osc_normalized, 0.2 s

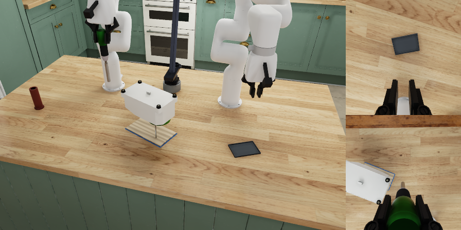R 401 -167 429, 28 -1 -96, -2 -100 0, 36. L 400 431 280, 0 1 -100, 27 -96 -1, 16. Camera 1362 370 815, -79 -21 -58, -26 97 0

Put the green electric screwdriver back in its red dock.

[-0.025, -0.290, -0.052, 0.001, 0.002, -0.120, 0.99, 0.000, -0.001, 0.000, 0.000, 0.000, 0.000, 0.64]
